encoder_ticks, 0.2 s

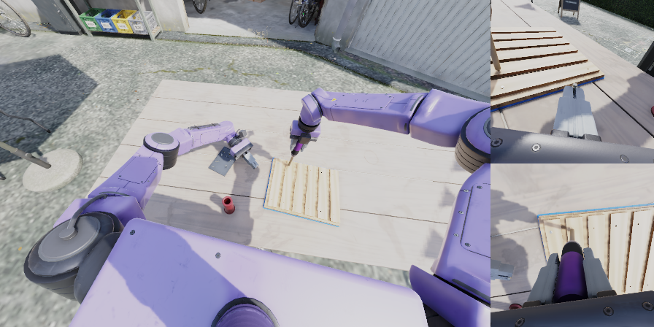R joints 116 17 46 85 102 71 26, 545 -102 929, 0 0 -100, 7 -100 0, 31. L joints 68 20 72 45 17 -105 90, 479 55 829, -55 -78 -31, -82 58 0, 2. Torso joints 768. Base. Camera 114 15 1468, 49 11 -86, 22 -97 0
3366,2246,2575,3018,3207,2860,2340,31,2824,2275,2868,2555,2240,849,3075,2,768,0,0,2048

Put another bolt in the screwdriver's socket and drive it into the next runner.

3360,2247,2574,3017,3206,2853,2342,21,2774,2335,2909,2643,2284,994,3007,0,768,0,0,2048
